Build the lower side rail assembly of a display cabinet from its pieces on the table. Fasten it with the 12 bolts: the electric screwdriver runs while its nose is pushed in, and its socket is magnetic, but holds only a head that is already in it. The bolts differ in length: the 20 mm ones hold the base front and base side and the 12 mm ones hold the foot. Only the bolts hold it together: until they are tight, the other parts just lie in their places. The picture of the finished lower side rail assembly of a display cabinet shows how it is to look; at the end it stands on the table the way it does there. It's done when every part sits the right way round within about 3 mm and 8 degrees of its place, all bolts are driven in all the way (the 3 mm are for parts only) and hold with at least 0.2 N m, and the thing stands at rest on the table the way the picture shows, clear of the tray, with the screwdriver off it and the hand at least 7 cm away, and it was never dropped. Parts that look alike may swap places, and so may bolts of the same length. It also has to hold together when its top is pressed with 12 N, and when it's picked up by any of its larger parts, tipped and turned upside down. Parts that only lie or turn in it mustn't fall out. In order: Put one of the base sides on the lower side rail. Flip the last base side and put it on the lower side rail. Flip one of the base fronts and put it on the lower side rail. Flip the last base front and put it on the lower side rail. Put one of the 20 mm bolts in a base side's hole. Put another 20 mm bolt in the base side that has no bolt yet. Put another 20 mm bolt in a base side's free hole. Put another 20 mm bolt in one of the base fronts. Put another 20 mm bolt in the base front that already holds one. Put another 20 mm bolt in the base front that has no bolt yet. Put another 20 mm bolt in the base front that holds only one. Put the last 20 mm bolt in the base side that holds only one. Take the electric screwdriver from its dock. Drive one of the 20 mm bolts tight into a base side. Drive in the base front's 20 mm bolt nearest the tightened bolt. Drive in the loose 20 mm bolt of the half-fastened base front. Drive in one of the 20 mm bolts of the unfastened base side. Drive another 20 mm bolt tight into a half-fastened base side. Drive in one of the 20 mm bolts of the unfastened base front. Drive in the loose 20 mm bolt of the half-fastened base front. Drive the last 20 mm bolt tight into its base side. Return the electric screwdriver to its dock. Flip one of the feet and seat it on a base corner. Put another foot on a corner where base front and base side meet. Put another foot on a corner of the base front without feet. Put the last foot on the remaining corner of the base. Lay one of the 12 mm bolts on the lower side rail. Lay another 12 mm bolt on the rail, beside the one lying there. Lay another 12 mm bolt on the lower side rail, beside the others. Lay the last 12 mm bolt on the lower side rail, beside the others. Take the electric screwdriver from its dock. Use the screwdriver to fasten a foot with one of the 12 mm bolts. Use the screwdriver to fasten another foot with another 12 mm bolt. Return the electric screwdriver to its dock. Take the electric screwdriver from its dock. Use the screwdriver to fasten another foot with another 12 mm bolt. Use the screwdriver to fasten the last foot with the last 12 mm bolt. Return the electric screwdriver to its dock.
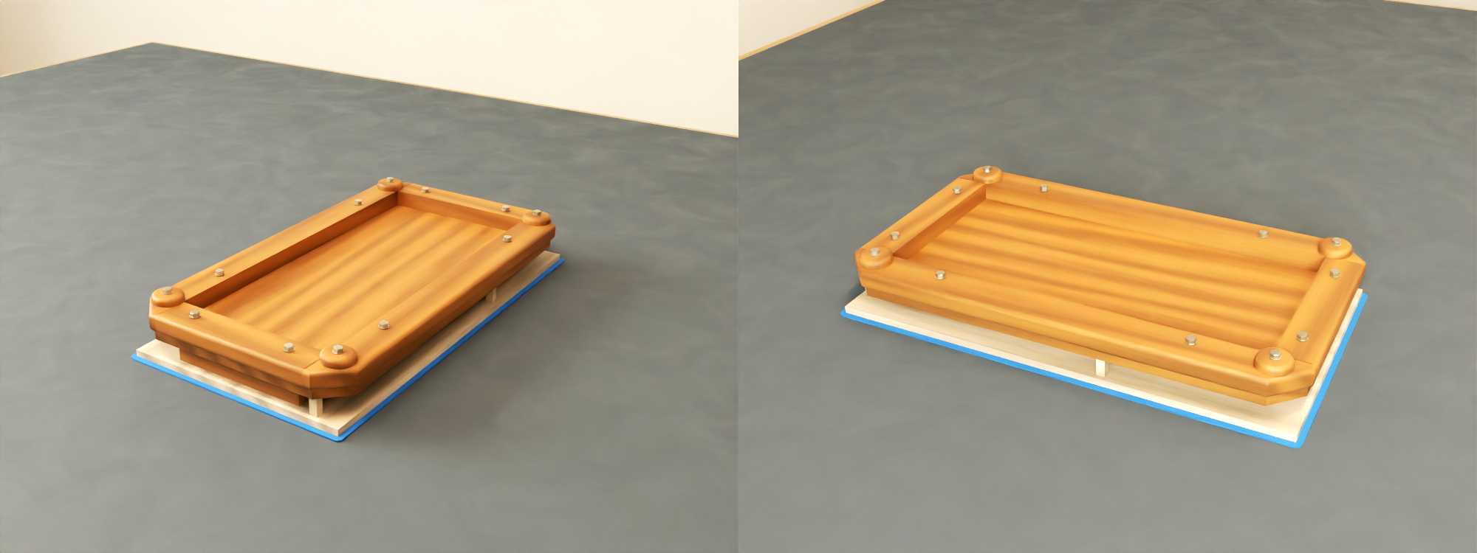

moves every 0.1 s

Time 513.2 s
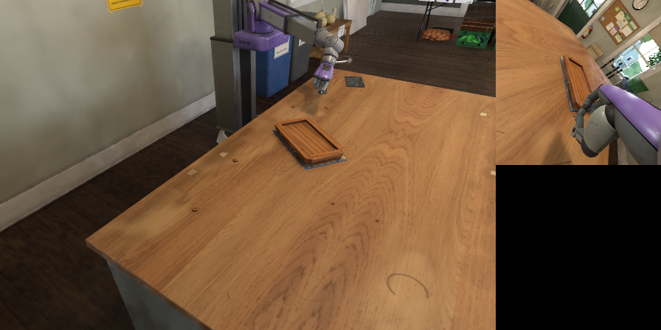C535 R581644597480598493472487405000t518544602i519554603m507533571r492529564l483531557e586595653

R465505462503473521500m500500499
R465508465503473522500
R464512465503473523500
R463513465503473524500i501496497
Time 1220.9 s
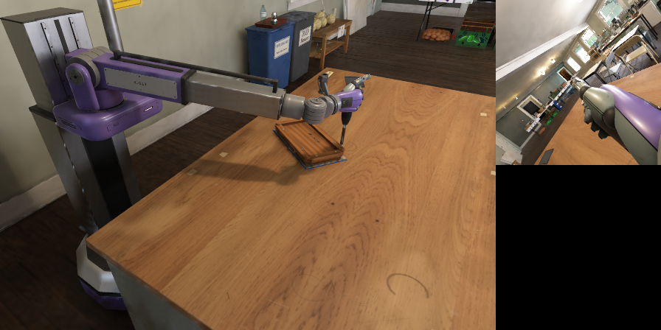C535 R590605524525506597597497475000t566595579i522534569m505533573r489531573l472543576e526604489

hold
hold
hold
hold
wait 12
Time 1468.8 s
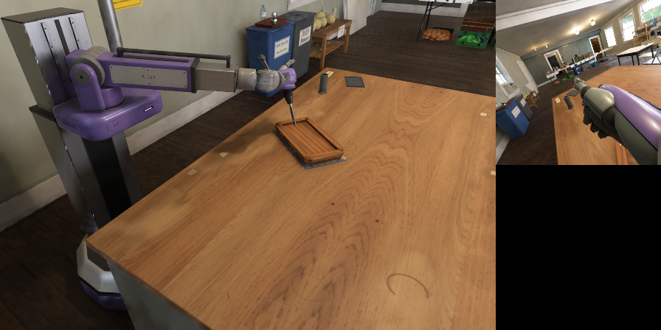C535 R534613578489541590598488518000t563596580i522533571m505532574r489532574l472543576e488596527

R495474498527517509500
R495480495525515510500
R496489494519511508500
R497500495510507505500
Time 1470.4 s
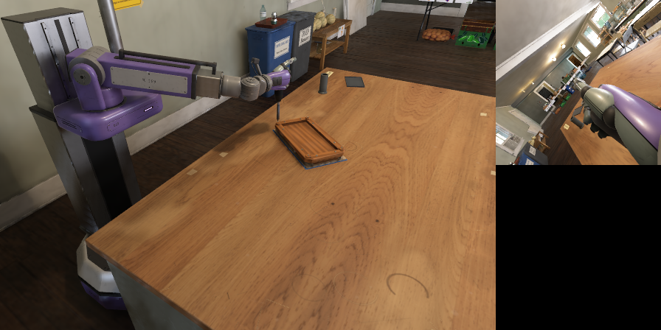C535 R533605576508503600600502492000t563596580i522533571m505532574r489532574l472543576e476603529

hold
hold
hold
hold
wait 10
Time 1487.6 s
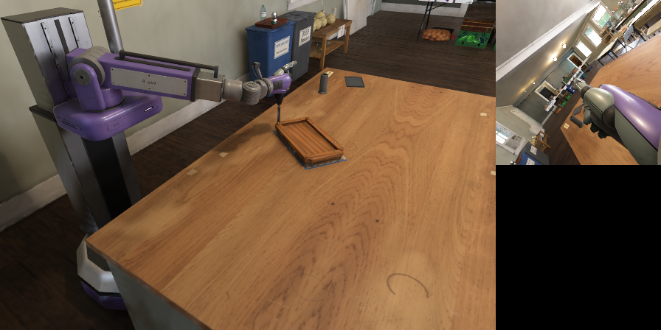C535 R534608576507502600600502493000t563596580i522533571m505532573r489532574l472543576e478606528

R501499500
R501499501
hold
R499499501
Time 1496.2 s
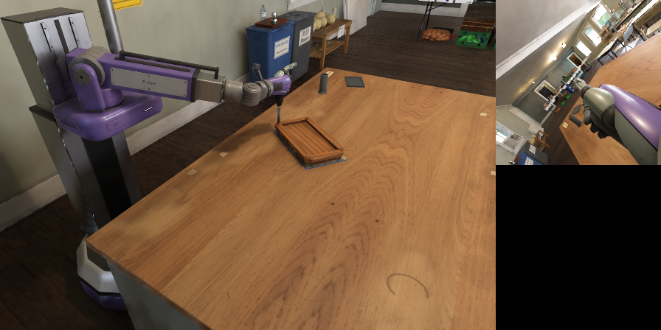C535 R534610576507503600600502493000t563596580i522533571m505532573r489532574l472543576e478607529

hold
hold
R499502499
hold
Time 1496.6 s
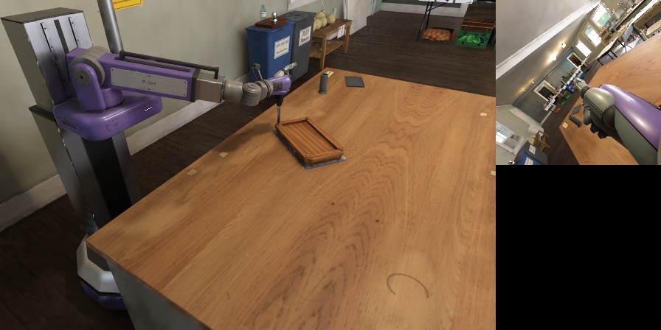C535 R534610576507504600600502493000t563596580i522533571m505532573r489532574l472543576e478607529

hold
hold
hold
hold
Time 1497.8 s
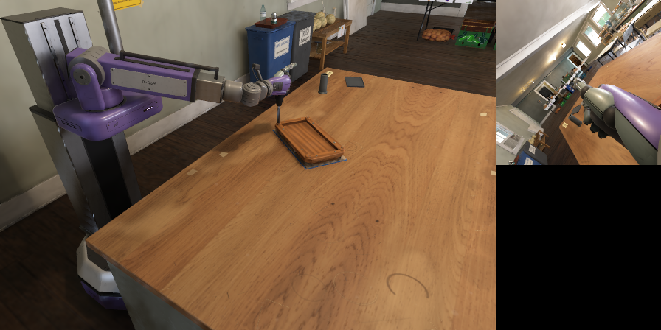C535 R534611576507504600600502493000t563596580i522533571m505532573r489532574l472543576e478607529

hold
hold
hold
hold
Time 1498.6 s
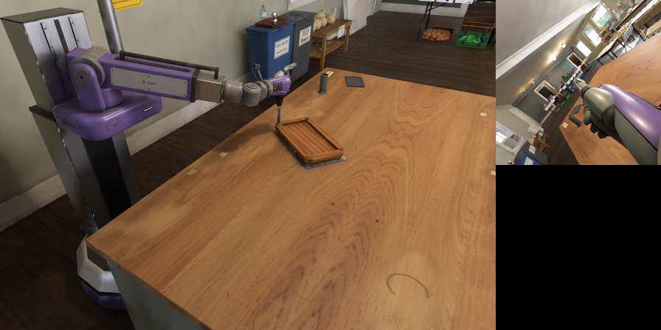C535 R534611576507504600600502493000t563596580i522533571m505532573r489532574l472543576e478607529

hold
hold
hold
hold
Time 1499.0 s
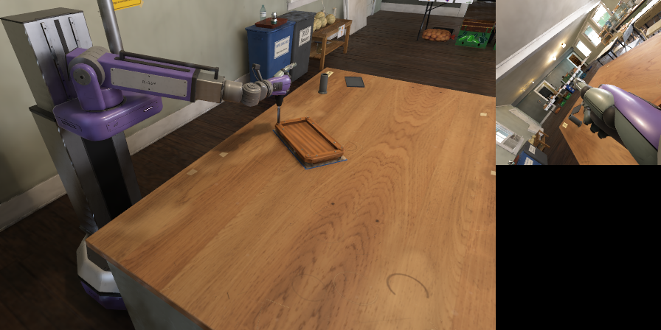C535 R534611576507504600600502493000t563596580i522533571m505532573r489532574l472543576e478607529

hold
hold
hold
hold
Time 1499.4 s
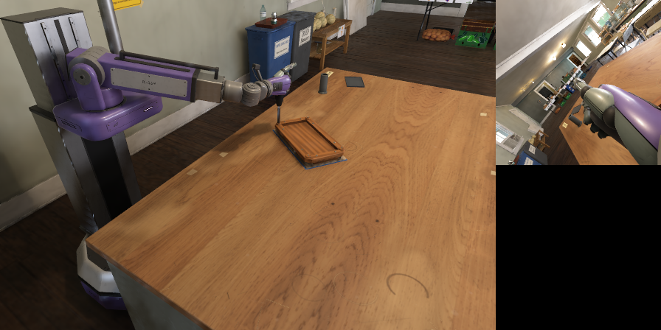C535 R534611576507504600600502493000t563596580i522533571m505532573r489532574l472543576e478607529

hold
hold
hold
hold
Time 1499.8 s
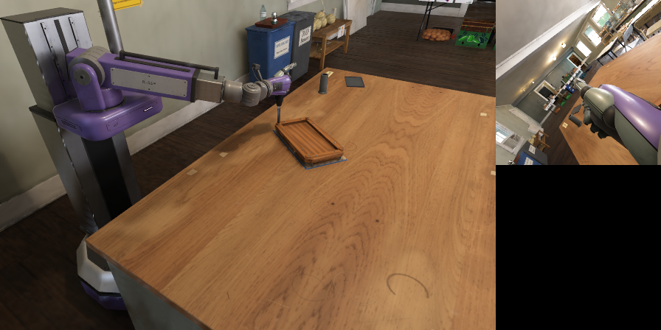C535 R534611576507504600600502493000t563596580i522533571m505532573r489532574l472543576e478607529

hold
hold
hold
hold
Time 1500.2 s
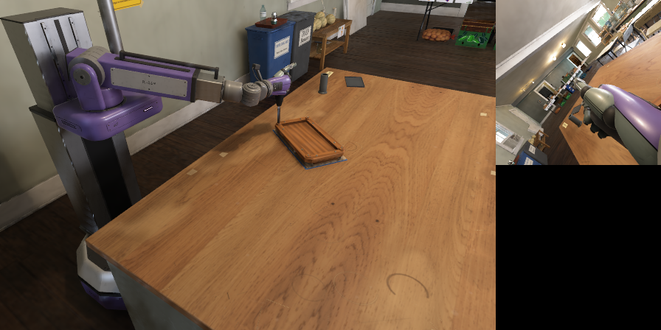C535 R534611576507504600600502493000t563596580i522533571m505532573r489532574l472543576e478607529

hold
hold
hold
hold
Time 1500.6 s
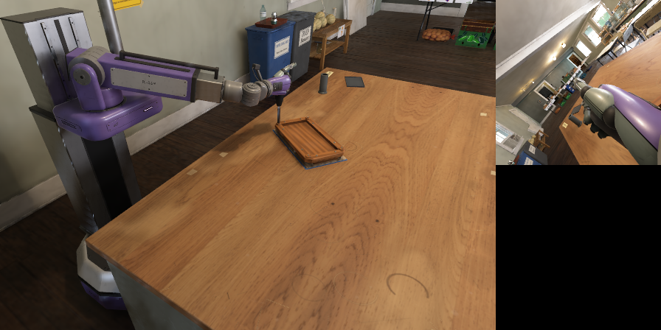C535 R534611576507504600600502493000t563596580i522533571m505532573r489532574l472543576e478607529

hold
hold
hold
R500500499
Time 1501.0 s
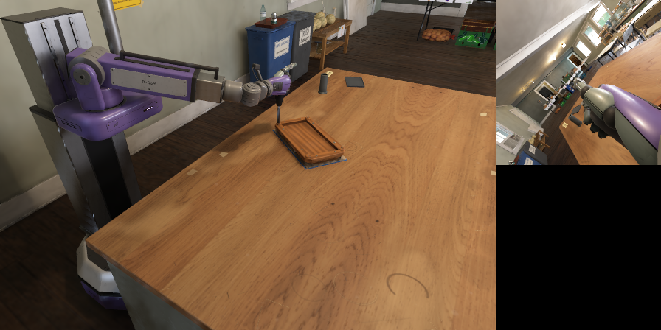C535 R534611576507504600600502493000t563596580i522533571m505532573r489532574l472543576e478607529

R500494499
R499486499
R499472500
R499459501
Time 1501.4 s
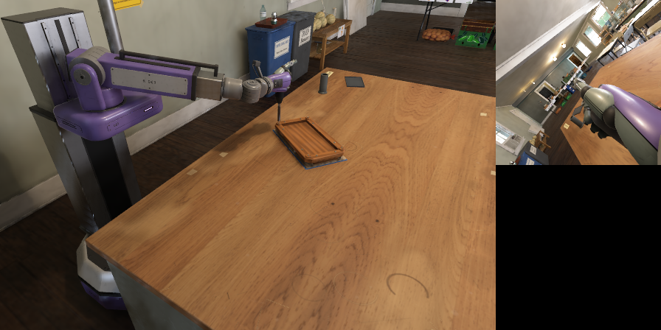C535 R534607576507503600600502493000t563596580i522533570m505532573r489532574l472543576e477603529

R504459509
R511468520
R519480533
R524491540
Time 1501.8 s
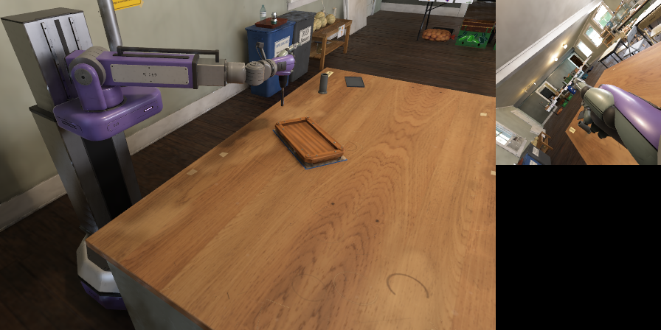C535 R537593582507503600600501493000t563596580i522533570m505532573r489532574l472543576e482592535

R526497543
R526498543
R527498544500501500500
R527498544
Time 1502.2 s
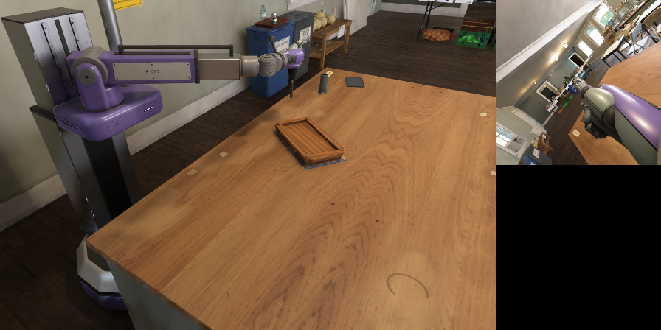C535 R550592602507502600600501493000t563596580i522533570m505532573r489532574l472543576e494592550

R527498544
R527498544
R527498545
R526498545
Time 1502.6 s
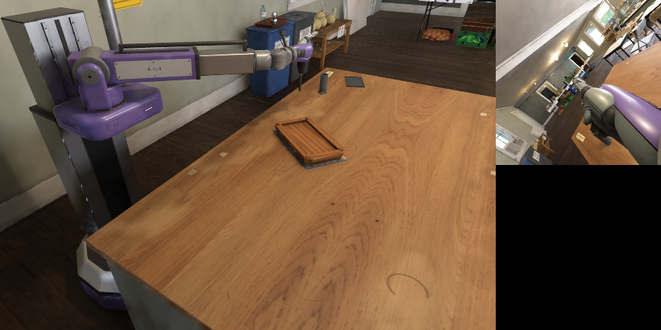C535 R561591620507502600600502493000t563596580i522533570m505532573r489532574l472543576e505592566

R526498545
R526499543
R522499537
R518499529
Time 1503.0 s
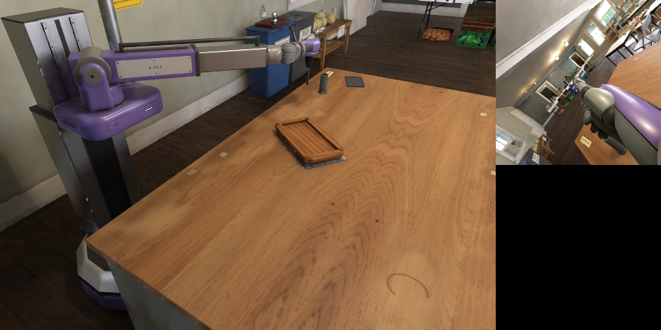C535 R572591638507502600600502493000t563596580i522533570m505532573r489532574l472543576e517592582

R510498516500501500500
R503498507
hold
hold
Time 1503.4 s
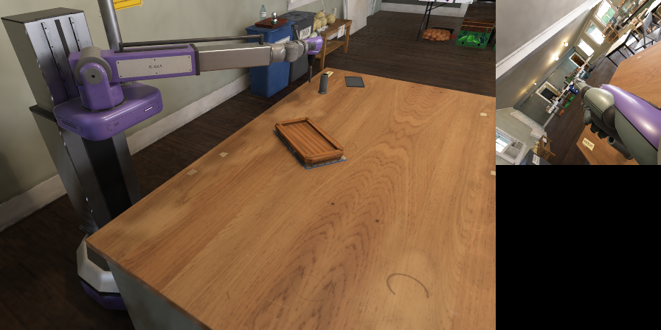C535 R575591642508501600600502492000t563596580i522533570m505532573r489532574l472543576e519592586

hold
hold
B500507500
B500520500
B500534500
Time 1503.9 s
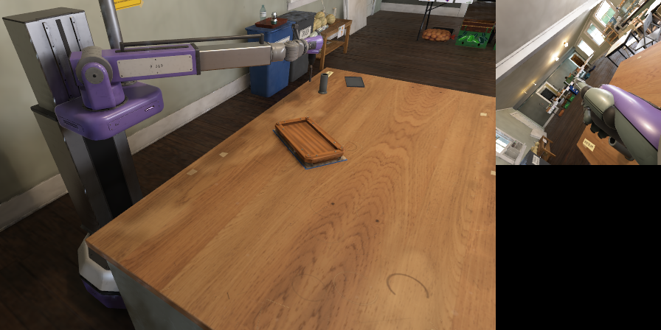C535 R576591645508501600600501492000t563596580i522533570m505532573r489532574l472543576e521592589

B500546500
B500554500
B500559500
R499498499 B500558500
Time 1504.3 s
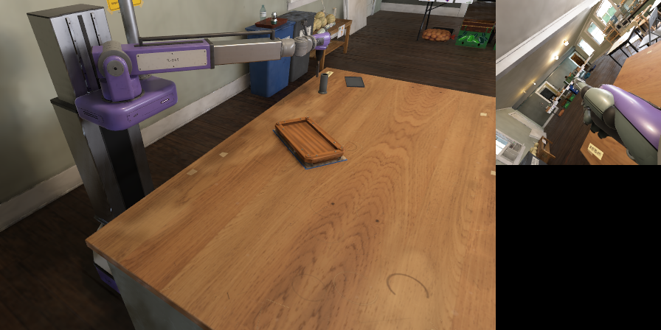C535 R589592663508501600600502492000t563596580i522533570m505532573r489532574l472543576e533593607

B500556500
B500547500
B500537500
B500523500
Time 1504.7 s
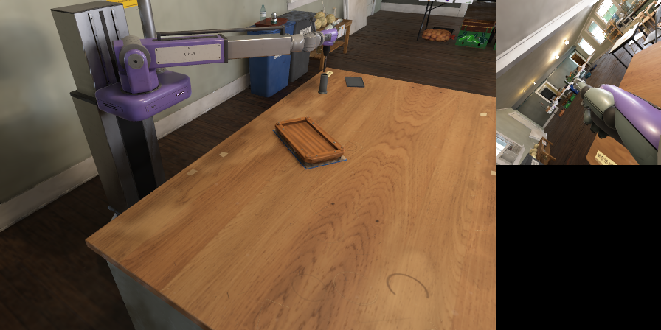C535 R600592679508501600600502492000t563596580i522533570m505532573r489532574l472543576e544592623

B500510500
hold
hold
hold
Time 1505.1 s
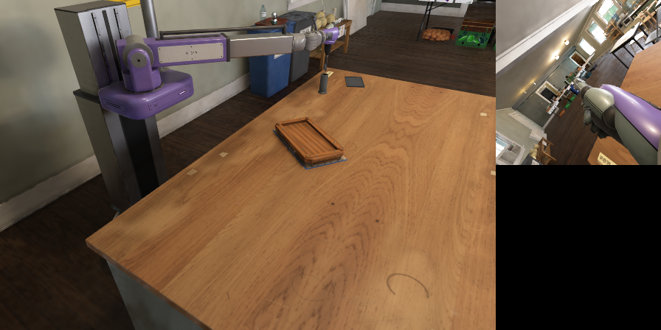C535 R601591681508501600600501492000t563596580i522533570m505532573r489532574l472543576e546592625

hold
hold
hold
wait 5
R499501499498500500500
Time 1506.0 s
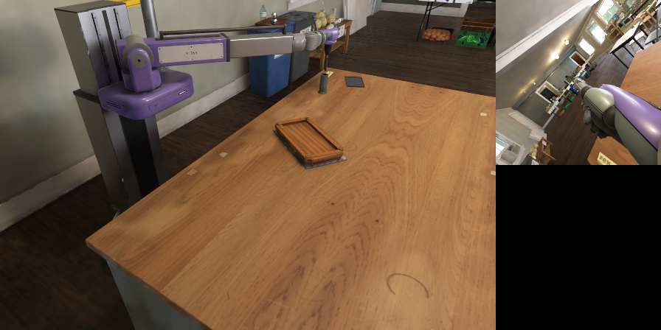C535 R601591681508501600600502492000t563596580i522533570m505532573r489532574l472543576e546592625

R499504499
R499503499
R499500499499499500500
hold
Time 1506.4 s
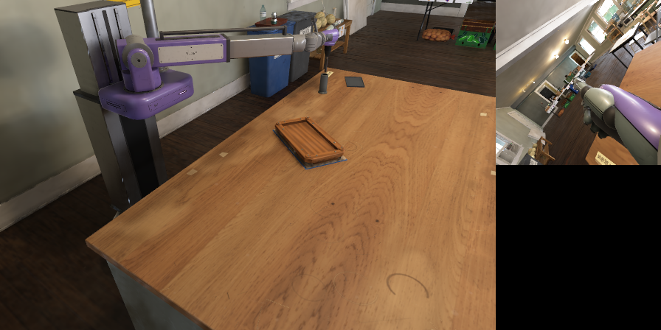C535 R601593681507502600600501493000t563596580i522533570m505532573r489532574l472543576e546593625

hold
R498498500
hold
hold
hold
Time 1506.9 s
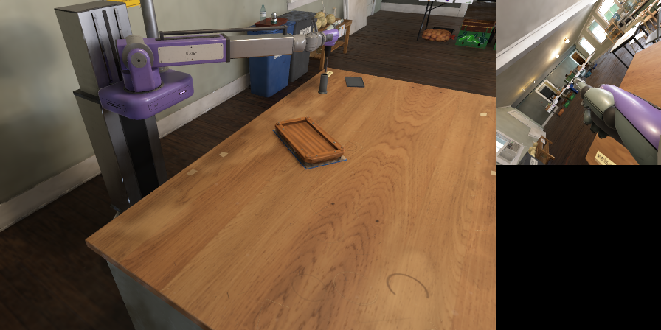C535 R601593681507503600600501493000t563596580i522533570m505532573r489532574l472543576e546593624

R499504499
R499510500
R499517500499501501500
R498522500
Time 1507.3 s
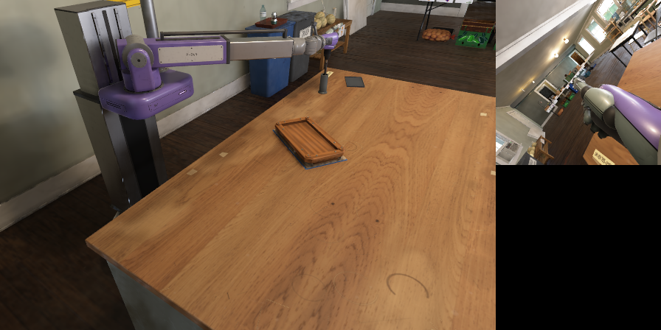C535 R601597681507503600600502493000t563596580i522533570m505532573r489532574l472543576e546597625

R498526499
R499528499
R499526499
R499521500
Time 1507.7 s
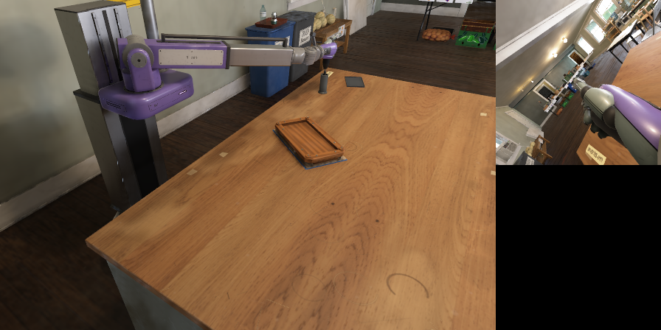C535 R601610681508503600600502492000t563596580i522533570m505532573r489532574l472543576e546607625

R499516500
R499513500
R499507499
hold
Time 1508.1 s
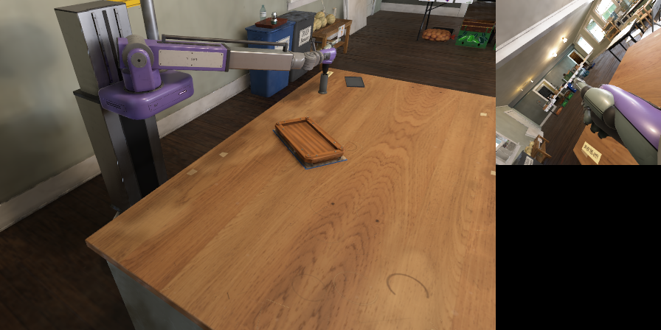C535 R601615681508503600600502492000t563596580i522533570m505532573r489532574l472543576e546612625

hold
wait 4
R499499500
R499501500
R499503500
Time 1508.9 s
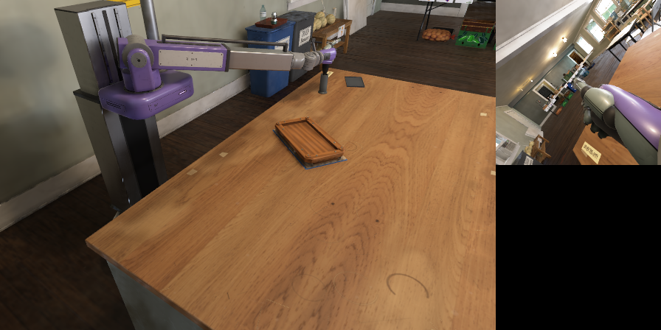C535 R601616681508503600600502492000t563596580i522533570m505532573r489532574l472543576e546612625

R499503499
R498503499
R498503499
R499504500
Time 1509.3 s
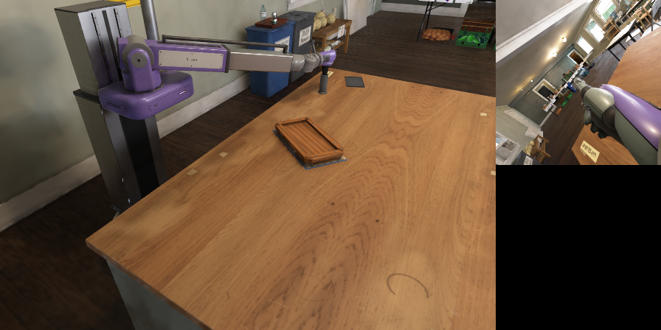C535 R601618681508503600600502492000t563596580i522533570m505532573r489532574l472543576e546614625

R499504500
R499504500
R499504500
R499504500
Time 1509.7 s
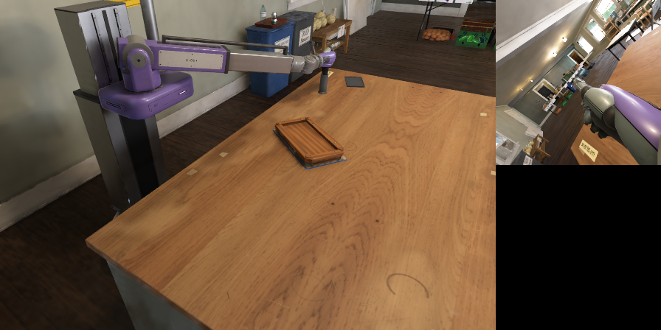C535 R601619681508503600600502492000t563596580i522533570m505532573r489532574l472543576e546616625

R499498499
Rl500499498
hold
hold
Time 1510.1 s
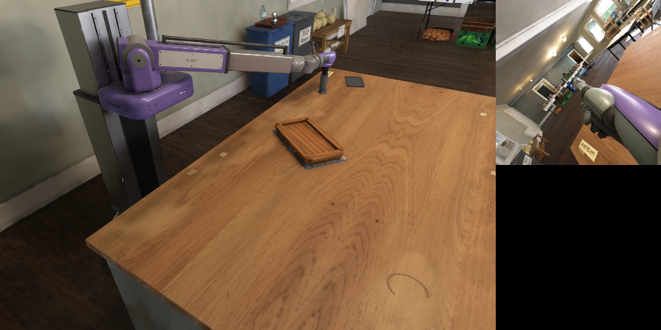C535 R601619681508504600600502492000t564596580i522533570m505532573r489532574l472543576e546615625

hold
hold
R499499499501500500500
Ri500503504m500503503r500503504l500502503
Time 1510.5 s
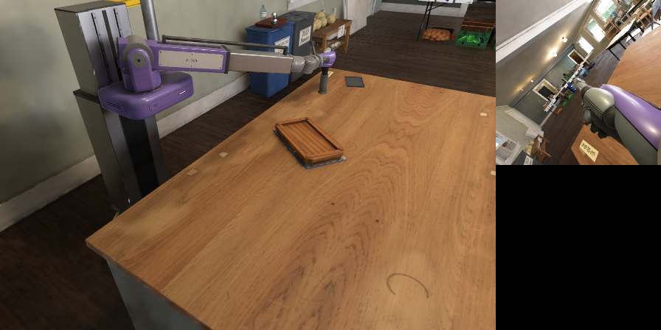C535 R601619681508502600600502492000t564596580i522533571m505532573r489532574l472543576e546616625

R499498500i500520527m500522530r499521526l498513513
Ri501543537m500547540r498541534l496526518
Ri502547530m500554534r497545529l496525514
Rr498535513
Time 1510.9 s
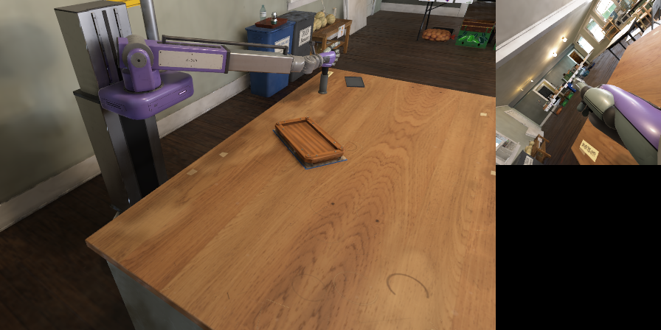C535 R601619681508503600600502492000t564596580i522569607m505572613r487567607l468565594e546616625

Ri501516504m500519503l499511502
Ri500509501m500508500r500509500
Rr500504500
hold
